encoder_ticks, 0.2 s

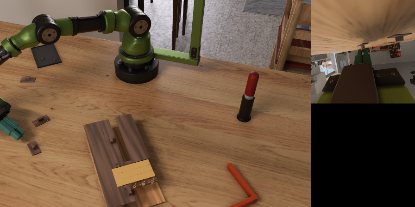R joints 43 75 -1 45 4 125 3, 457 -224 36, 15 85 -50, -98 18 0, 6. Camera 1050 395 856, -70 -21 -68, -29 96 1
2543,2896,2033,2556,2094,3474,2083,6

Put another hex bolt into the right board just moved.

2538,2890,2032,2570,2104,3462,2087,0
